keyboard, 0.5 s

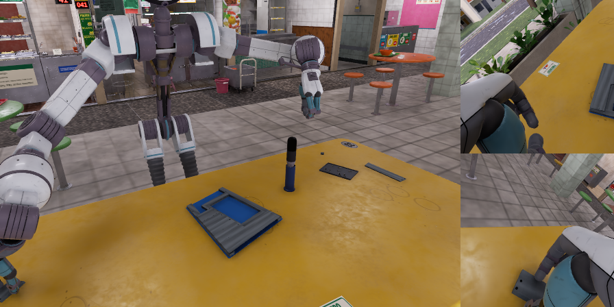R -636 673 639, 2 100 0, -94 2 34, 20, tips 21 30 153, 23 86 155, 9 55 93. L 276 369 1112, 1 100 1, -10 -1 100, 2, tips 24 -42 134, 26 -75 136, 9 -54 92. Base. Camera 1458, -1 42 91, 100 3 0

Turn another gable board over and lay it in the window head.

R> f4 s1 x1
